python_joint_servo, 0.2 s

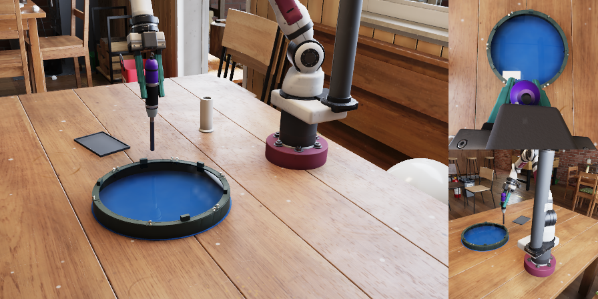R joints 21 25 94 1 83 -141, 395 -51 220, 5 40 -91, 100 -8 2, 30. Camera 787 1018 585, -44 -80 -41, -88 47 3
arm.servo_j([0.373, 0.429, 1.640, 0.023, 1.442, -2.466])
arm.gripper.move(0.030)

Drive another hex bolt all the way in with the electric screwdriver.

arm.servo_j([0.391, 0.365, 1.754, 0.001, 1.458, -2.576])
arm.gripper.move(0.000)
